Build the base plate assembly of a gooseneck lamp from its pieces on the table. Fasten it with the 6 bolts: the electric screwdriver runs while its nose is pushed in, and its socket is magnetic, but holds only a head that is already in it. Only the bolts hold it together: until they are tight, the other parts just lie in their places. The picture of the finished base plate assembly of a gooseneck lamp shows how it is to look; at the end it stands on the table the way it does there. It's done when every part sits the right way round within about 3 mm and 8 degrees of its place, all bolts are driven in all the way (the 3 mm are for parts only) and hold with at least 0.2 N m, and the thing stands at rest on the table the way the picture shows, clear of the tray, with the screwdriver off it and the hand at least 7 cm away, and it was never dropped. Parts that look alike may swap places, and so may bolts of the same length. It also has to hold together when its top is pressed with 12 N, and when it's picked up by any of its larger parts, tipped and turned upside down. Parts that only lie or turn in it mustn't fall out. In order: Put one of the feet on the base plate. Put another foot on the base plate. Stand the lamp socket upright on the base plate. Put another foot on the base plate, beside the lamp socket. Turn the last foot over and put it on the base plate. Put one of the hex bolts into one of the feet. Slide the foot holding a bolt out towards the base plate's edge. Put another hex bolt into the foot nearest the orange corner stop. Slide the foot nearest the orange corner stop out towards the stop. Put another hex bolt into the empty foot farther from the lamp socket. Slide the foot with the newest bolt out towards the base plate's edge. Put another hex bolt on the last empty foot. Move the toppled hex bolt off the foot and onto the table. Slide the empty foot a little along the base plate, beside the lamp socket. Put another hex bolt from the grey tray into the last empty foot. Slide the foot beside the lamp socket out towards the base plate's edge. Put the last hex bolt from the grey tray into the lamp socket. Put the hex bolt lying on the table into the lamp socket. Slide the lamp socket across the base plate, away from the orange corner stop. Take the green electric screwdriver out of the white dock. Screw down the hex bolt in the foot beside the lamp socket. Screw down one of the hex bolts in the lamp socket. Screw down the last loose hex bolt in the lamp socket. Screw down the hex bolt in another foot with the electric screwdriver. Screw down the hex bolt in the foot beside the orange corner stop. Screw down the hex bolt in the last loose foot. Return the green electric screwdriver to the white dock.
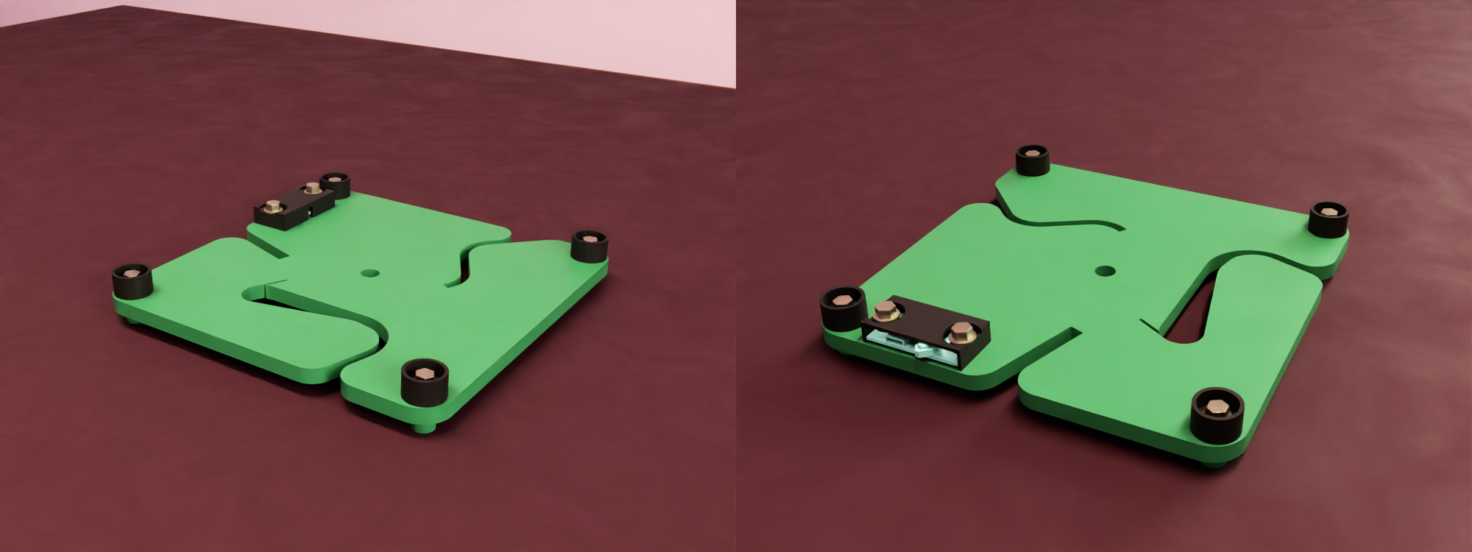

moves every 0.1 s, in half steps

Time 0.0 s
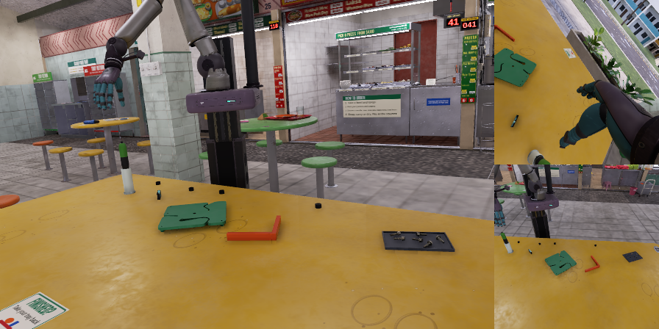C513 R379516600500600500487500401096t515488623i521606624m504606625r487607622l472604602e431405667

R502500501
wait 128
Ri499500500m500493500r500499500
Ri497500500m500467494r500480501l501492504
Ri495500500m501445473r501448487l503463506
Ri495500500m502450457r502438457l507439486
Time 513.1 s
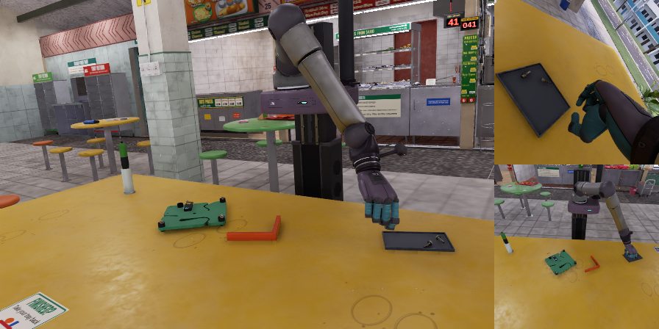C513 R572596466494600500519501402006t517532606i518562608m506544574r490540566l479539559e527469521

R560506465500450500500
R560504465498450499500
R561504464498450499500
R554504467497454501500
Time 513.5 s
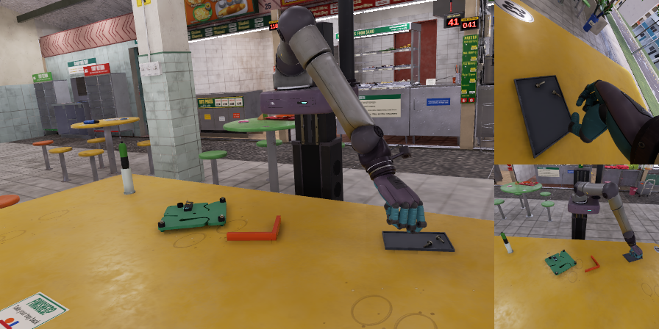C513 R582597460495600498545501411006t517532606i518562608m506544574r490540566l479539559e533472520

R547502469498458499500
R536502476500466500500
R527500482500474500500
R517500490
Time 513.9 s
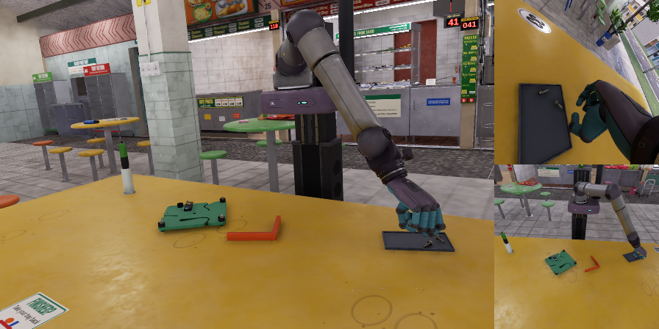C513 R588598456495600497561501421006t517532606i518562608m506544574r490540566l479539559e539474519

R509500497498492499500
hold
hold
hold
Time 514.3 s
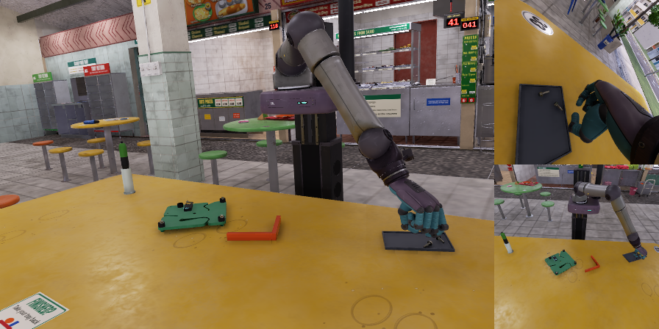C513 R589598455495600496563500422006t517532606i518562608m506544574r490540566l479539559e539475519

hold
hold
R499498502
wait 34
R501498503499500502500
R502498504497500505500
R504498505492502509500
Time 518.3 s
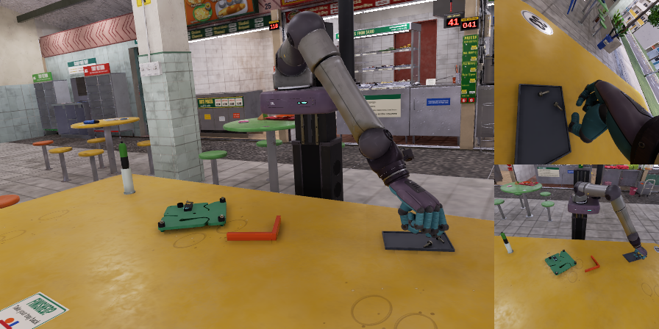C513 R589598455495600496563500422006t517532606i518562608m506544574r490540566l479539559e539475519

R507498507487502513500
R509500508480502518500e523500501
R512504511476504525500e538502501
R514506512471504531500
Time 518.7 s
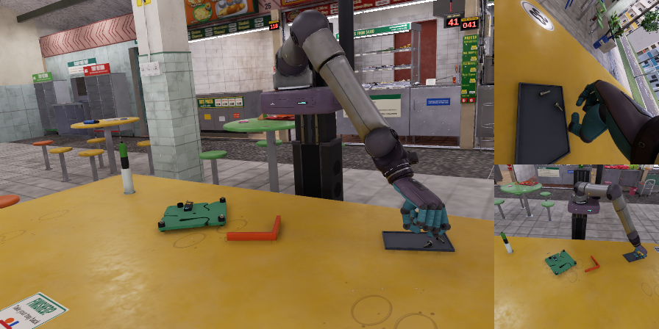C513 R590598455486598487562499421006t517532606i518562608m506544574r490540566l479539559e542475519

R517506514469506535500
R517506514466506535500
R517506514466506535500
R514506515466506535500
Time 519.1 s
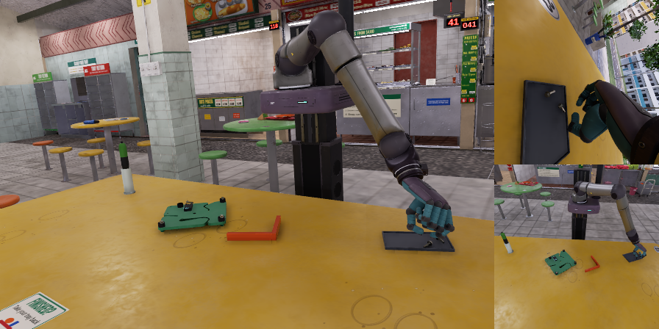C513 R592599457467590471560496420006t517532606i518562608m506544574r490540566l479539559e555476520

R514506515468508536500
R514508515468508536500e583544520
R515508513468508536500
R515510513469508535500
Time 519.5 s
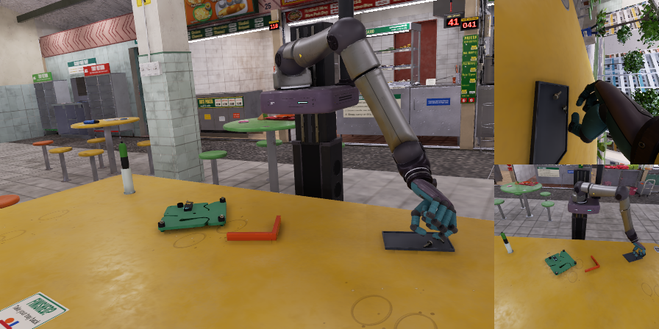C513 R593600458449576459557494418006t517532606i518562608m506544574r490540566l479539559e568482523

R513508513473506533500
R509510511477506528500
R506516509484504520500
R504524505489504512500
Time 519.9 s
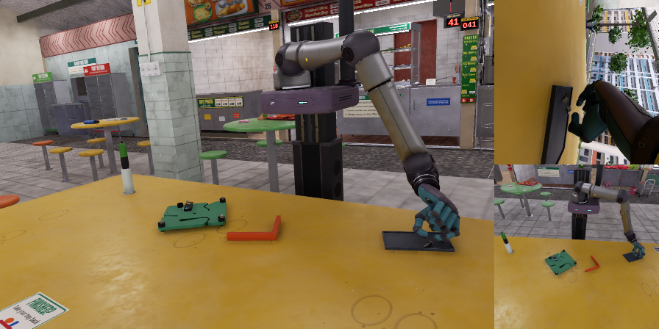C513 R595602459437561452556492417006t517532606i518562608m506544574r490540566l479539559e577491527

hold
R501512503
hold
hold
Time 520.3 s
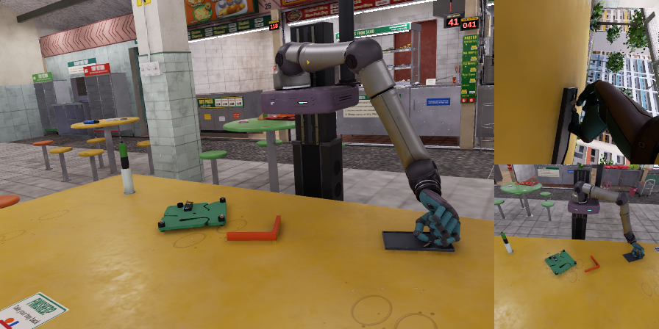C513 R595604459435558451555491417006t517532606i518562608m506544574r490540566l479539559e579495528

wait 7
R499500502
hold
hold
R501500503
hold
R499500504
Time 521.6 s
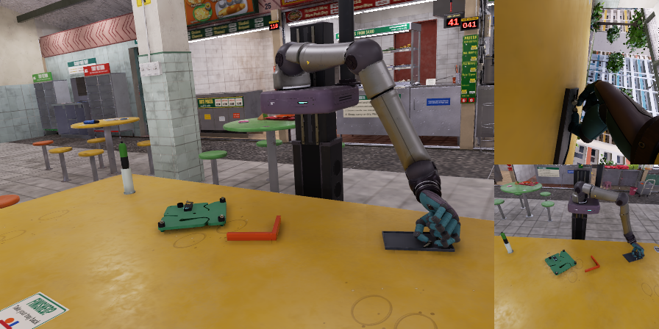C513 R595605459435558451555491417006t517532606i518562608m506544574r490540566l479539559e579495528

hold
R498502503
hold
R501502503
R501498503
hold
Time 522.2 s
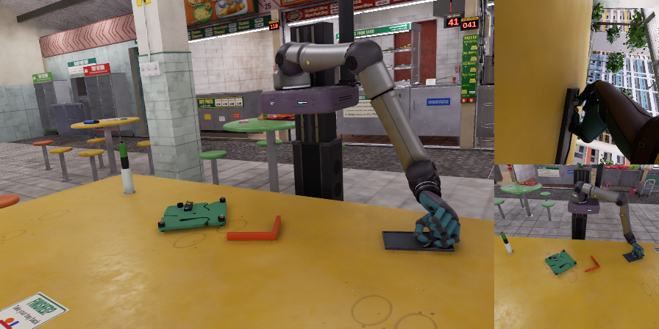C513 R595605459435558451555491417006t517532606i518562608m506544574r490540566l479539559e579495528

hold
Rt501499500
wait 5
Rt501500501
R499500502t501504500i501495500
Rt500505500
Ri500495500
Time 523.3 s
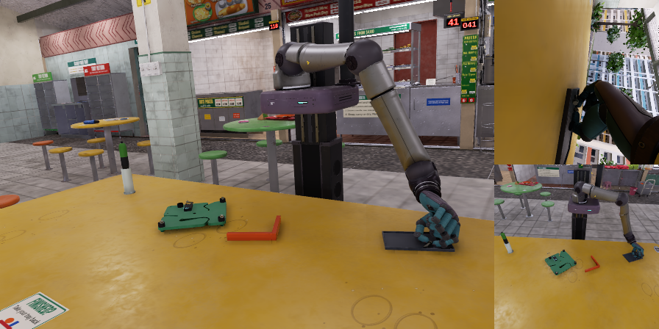C513 R595605460435558451555491417003t517534606i519559608m506544574r490540566l479539559e579495528

R499500502i500495500
Ri500495500
Rt501498500i501499499r500500499
Rt501499499i500499498m500500498r500500498l500500498
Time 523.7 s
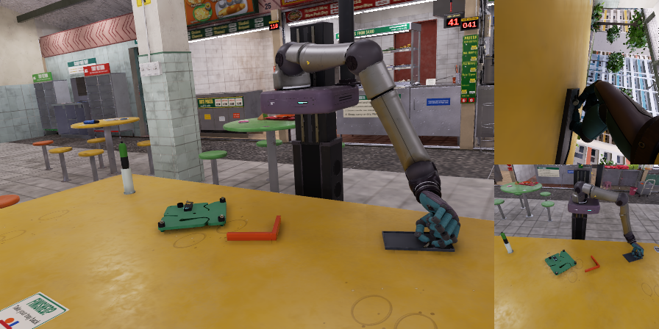C513 R595605459435558451555491417001t517534606i519556608m507544574r490540565l479539559e579495528

Ri500500498
Rt501502500i500498499m500500497r500501498
Rl500500499
hold
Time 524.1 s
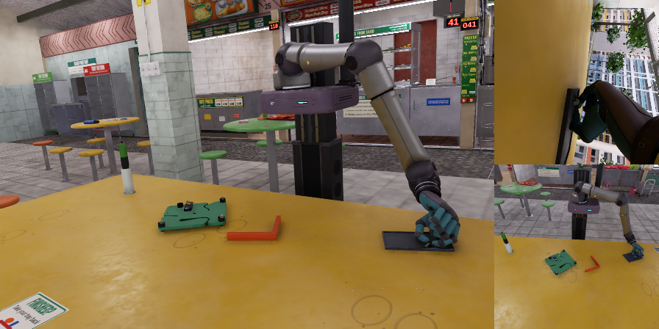C513 R595605460435558451555491417001t517534606i519556608m507544571r490541563l479539557e579496528

hold
hold
R499498502
R498496503
R498494503
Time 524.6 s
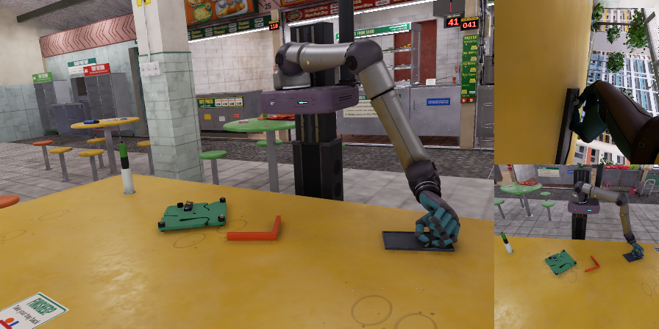C513 R595605460435558451555491417001t517534606i519556608m507544570r490541563l479539557e579495528

R499490502
R499488502
R499486502
hold
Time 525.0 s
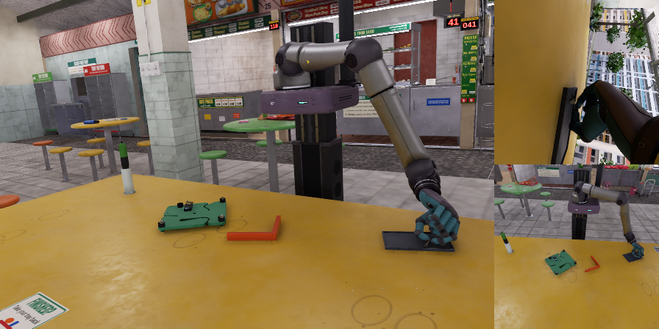C513 R595604460435558451555491417000t518535606i519556608m507544570r490541563l479539557e579494528

hold
hold
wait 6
Rt500501499
hold
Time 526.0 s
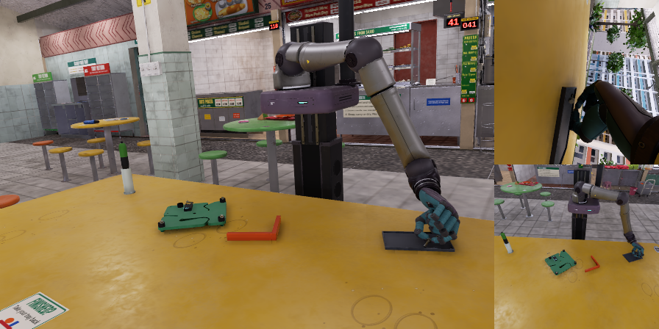C513 R595603460435558451555491417000t517535606i519556608m507544570r490541563l479539557e579493528

hold
hold
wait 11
R501490503
R501476503
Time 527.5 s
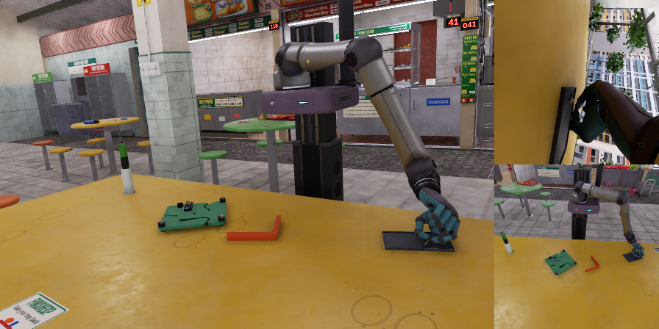C513 R595603460435558451555491417000t517535606i519556608m507544570r490541563l479539557e579493528

R497462505500498500500
R486456510503494499500
R470460519506490499500
R453470531508484496500
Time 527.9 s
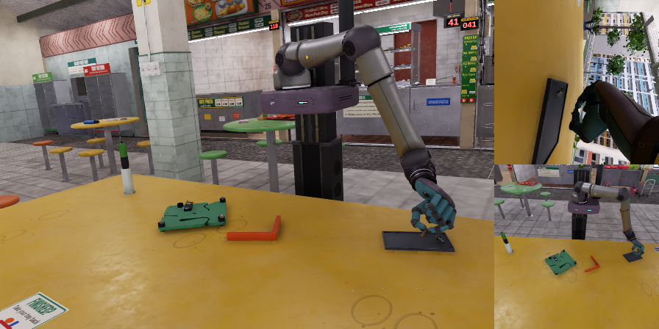C513 R593597461437559449558492419000t517535606i519556608m507544570r490541563l479539557e577486527

R436480541511480495500
R418488550516474494500
R406492557519470493500
R398494561522468493500
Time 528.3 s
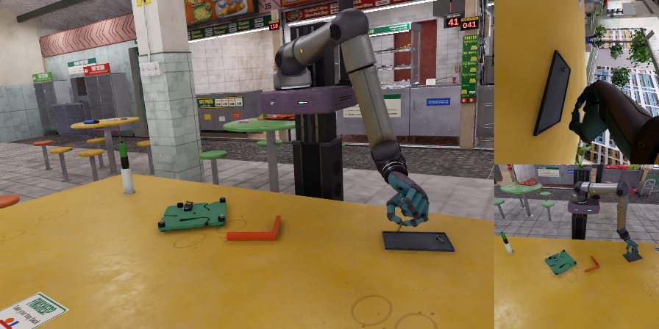C513 R580595468447565446569497428000t517535606i519556608m507544570r490541563l479539557e569475525

R396494565523466494500e397446481
R394494564523466494500
R394496561522466496500
R394498561524466497500
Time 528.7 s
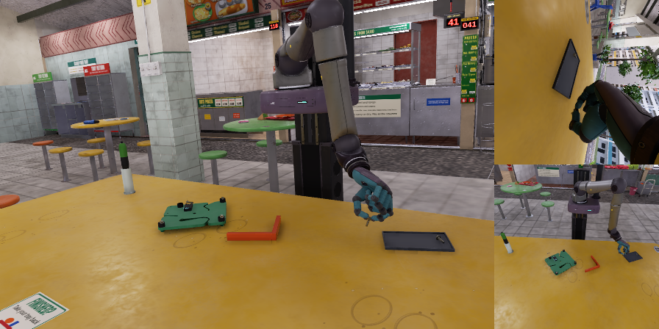C513 R564595478459573445582502442000t517535606i519556608m507544570r490541563l479539557e552467522

R395498562523466498500
R395496566524466500500
R394494568523466498500
R391494569523468501500
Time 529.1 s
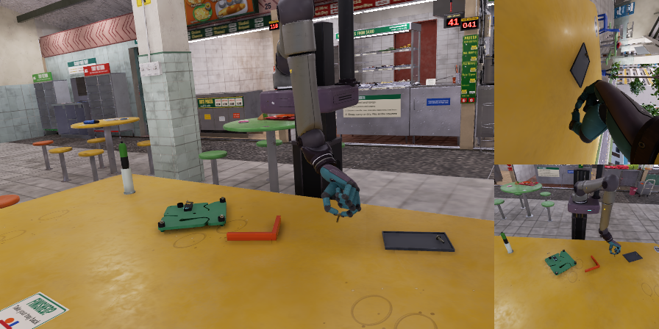C513 R548594488470580449591508459000t517535606i519555608m507544570r490541563l479539557e533462523

R392494567522468503500
R395498566524468504500
R396498565523468506500
R396500565523468506500
